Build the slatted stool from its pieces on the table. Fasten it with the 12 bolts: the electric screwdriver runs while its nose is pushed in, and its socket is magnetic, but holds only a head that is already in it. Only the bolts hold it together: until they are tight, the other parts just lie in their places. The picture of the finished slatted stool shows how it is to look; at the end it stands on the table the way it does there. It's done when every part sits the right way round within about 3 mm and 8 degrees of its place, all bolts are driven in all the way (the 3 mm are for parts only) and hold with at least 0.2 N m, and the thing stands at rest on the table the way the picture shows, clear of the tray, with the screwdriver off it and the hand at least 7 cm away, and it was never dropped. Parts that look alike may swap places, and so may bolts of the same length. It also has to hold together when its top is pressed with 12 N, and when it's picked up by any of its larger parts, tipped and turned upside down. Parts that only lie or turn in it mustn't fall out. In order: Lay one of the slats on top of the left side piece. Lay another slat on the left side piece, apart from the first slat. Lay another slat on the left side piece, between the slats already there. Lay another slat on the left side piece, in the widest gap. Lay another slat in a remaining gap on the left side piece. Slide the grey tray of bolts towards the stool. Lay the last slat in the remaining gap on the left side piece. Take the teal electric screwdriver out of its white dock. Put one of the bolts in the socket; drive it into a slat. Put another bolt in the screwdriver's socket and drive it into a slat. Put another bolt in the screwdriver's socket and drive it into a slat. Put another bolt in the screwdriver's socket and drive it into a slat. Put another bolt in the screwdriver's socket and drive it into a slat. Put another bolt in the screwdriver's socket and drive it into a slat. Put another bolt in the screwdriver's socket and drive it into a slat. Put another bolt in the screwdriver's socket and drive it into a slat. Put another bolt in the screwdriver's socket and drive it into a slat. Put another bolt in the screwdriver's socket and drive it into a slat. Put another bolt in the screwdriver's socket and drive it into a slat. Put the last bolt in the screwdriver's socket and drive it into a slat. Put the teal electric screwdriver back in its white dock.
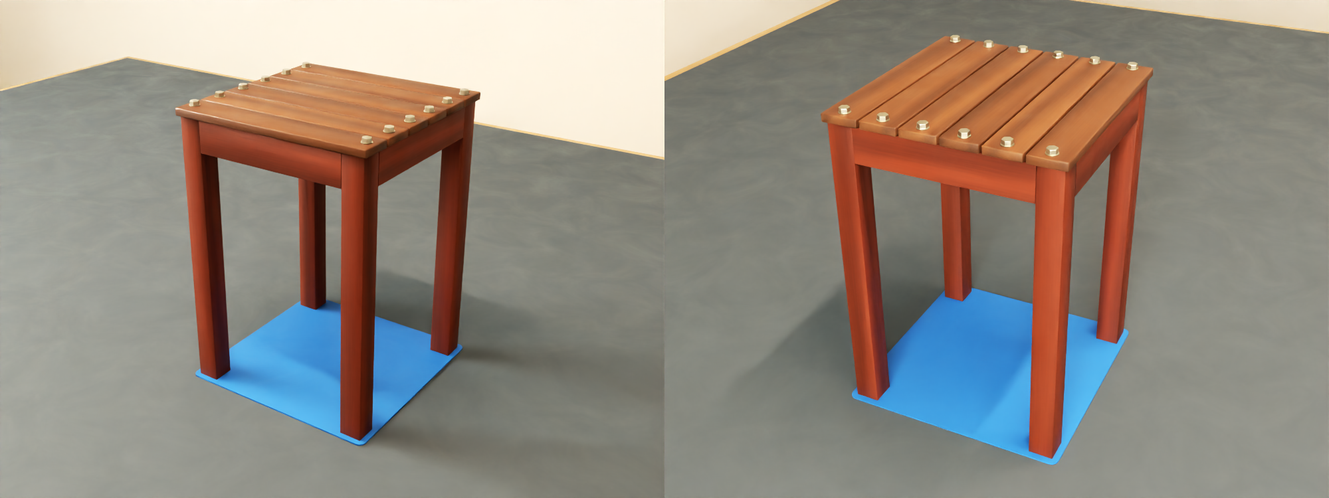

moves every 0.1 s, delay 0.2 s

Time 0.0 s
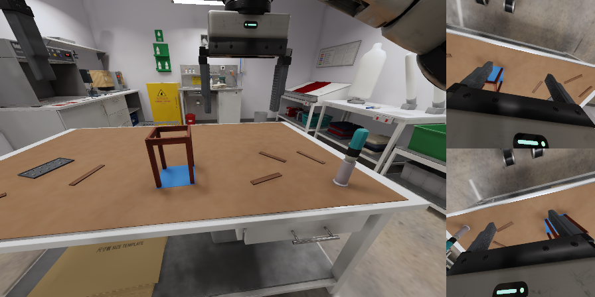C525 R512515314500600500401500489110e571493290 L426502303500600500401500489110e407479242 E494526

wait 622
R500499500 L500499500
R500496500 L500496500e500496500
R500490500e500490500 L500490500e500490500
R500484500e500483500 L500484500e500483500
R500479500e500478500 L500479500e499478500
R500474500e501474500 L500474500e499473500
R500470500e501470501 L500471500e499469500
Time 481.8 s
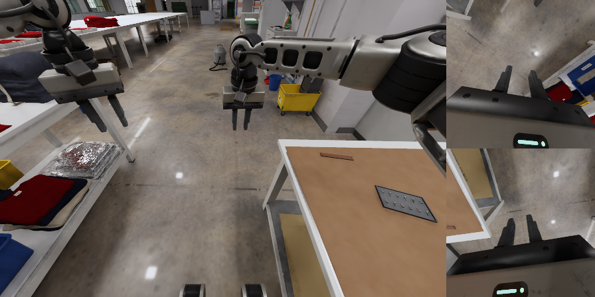C544 R513573360501600500400501496025e569516311 L433553335500600499412500452036e385509279 E500544

B531500500
B518500500
hold
R501498498 L501499499 B500500496
R504499498500501500500 L504499501500501500500 B499500491
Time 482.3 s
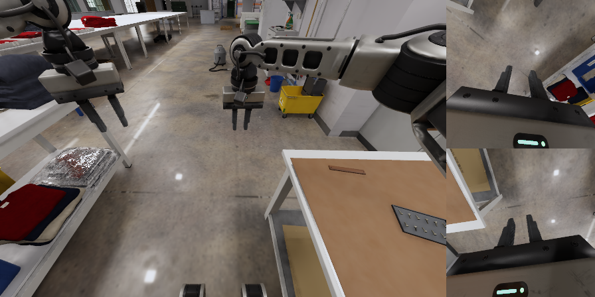C545 R515575348501600500400501496025e570518302 L434556322500600499412500452036e387511269 E500544

R508500500500502500500 L507500504500502500500 B500500485
R511501500500503500500 L509501506500503500500 B500500479
R513500498500503500500 L510500506500503500500 B501500473
R513500498500503500500 L510500506500503500500 B501500467
R512500499500503500500 L510500506 B500500462
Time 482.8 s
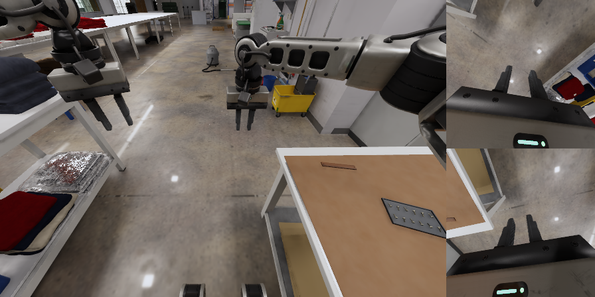C545 R523575349501600500400501502025e577518302 L441556328500600499409500458036e391511277 E500544

R511500498 L510500505500502500500 B500500456
R511499497500502500500 L510499504501503500500 B500500451
R511500498500503500500 L510500505501503500500 B500500447
R511500499 L509501505500502500500 B500500443
R510500498500502500500 L508500504500502500500 B500500438
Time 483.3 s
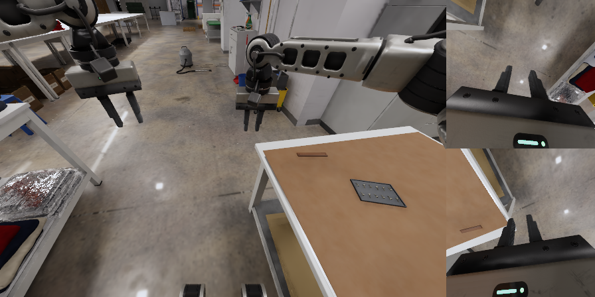C545 R528577347501600500400501508025e581519298 L446557330500600500407500463036e393512281 E500544

R510500498500502500500 L508500504500502500500e507495505 B500500434
R509500498500502500500 L508500504500502500500 B500500430
R508499498500502500500 L507500503500502500500 B500500427
R507500498500502500500 L507500503500502500500 B500500423
R507500498 L506500503 B500500421
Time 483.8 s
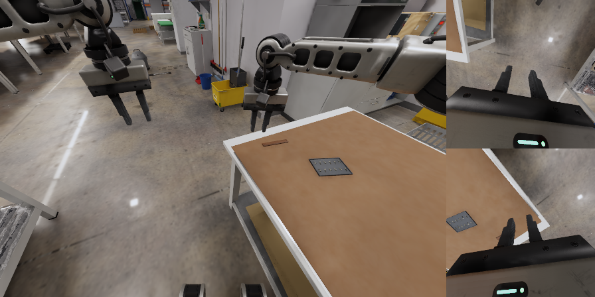C544 R543573344501600501402501518025e590516294 L459554336500600499404500472036e401507288 E500544

R507500499500502500500 L506499502500501500500 B500500419
R505500499 L504499502501501500500 B500500417
R504500498 L504500502501501500500 B500500415
R504500498 L503501501500501500500 B500500414
R503500499499501500500 L503500501 B500500414
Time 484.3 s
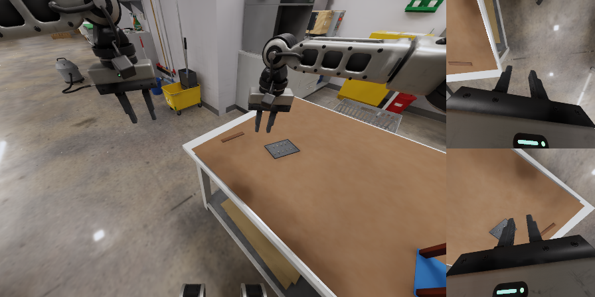C545 R540573347501600501402500518025e590516296 L456554340500600500404500472036e400507294 E500544

B500500414
R500500500 L501500500 B500500413
R501500500 B500500414
L500500500 B500500415
R499500500 L498500499 B500500416
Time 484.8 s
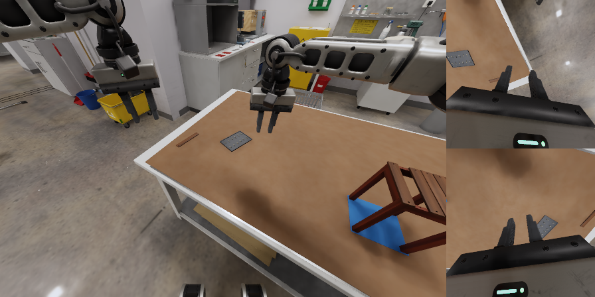C544 R543577343500600500402500519025e593520292 L460558336500600499404500473036e404510292 E500544

R497500500 B500500418
R496500501500499500500 L497500499 B500500421
R496500501 L496500499500499500500 B500500423
R495500501500499500500 L495500498 B500500425
R495500501500499500500 L496500497500499500500 B500500429
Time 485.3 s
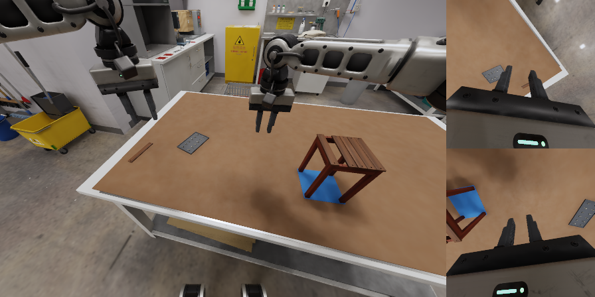C545 R540572346500600500401500515025e592515296 L457553336500600499405500470036e403505289 E500544

R494500501500498500500 L495499497501499500500 B500500433
R493499502 L493500497501498500500 B500500437
R492499502500498500500 L493500497500498500500 B500500440
R492500502 L493500497 B500500445
R491501502500498500500 L493500496500498500500 B500500450
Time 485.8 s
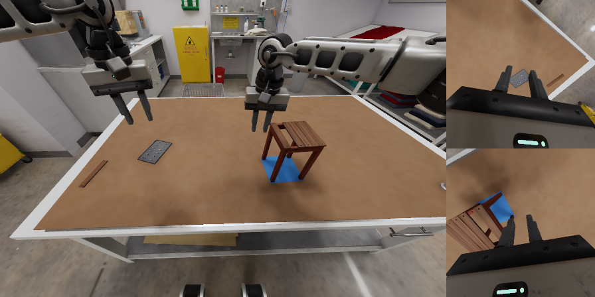C544 R532571345500600500401500514025e582514296 L449552334500600500405500469036e393505285 E500544

R490500502501498500500 L491500495500497500500 B500500455
R490499501501498500500 L491500495 B500500460
R490500502500498500500 L491500496500498500500 B500500466
R489500502500497500500 L491500496500497500500 B500500471
R488500502500497499500 L490500495500497500500 B500500477
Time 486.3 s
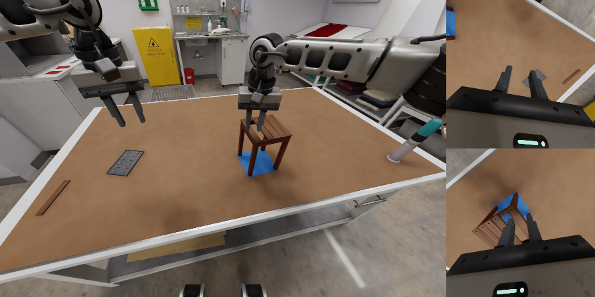C544 R530575350500600500400500507025e584518301 L448555332500600500408500462036e396510283 E500544

R488500502500498499500 L490500494500498500500 B500500483
R488500502500498500500 L490500494500498500500 B500500489
R488500501500497501500 L490500494500497500500 B500500494
R488500501500497500500 L490500494500497500500
R490500501500498500500 L491500495500498500500
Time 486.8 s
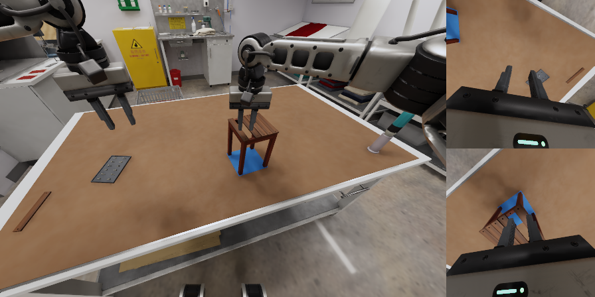C544 R516574351500600500400500500025e572518304 L435555328500600500410500455036e386510277 E500544

R493500501500499500500 L494500497500499500500
R496500501500499500500 L497500498500499500500
hold
L500500500
hold
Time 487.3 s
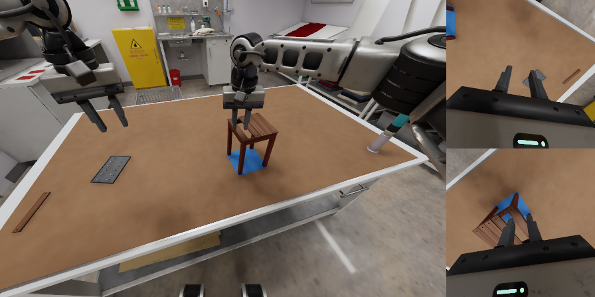C544 R513574352501600500400501497025e568518305 L432555327500600500412500453036e384511275 E500544

hold
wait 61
L500500500500500500504
L498502501500499500500
L494506503500497500510
L488514506500494500500
